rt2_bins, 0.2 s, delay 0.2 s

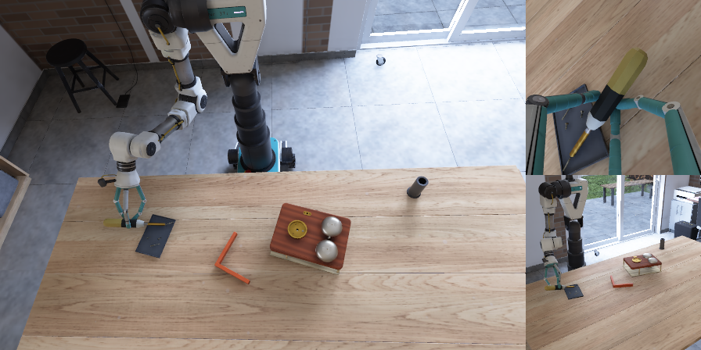R 515 -415 802, 65 -14 -74, -74 -30 -60, 17, tips 0 -27 198, 4 7 195, -6 7 196. Base. Camera 908 167 1808, -49 -9 -86, -2 100 -9

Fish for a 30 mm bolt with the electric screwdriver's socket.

0 131 128 128 127 128 135 227 128 128 128 128 128 128 128 128 128 128 128 128
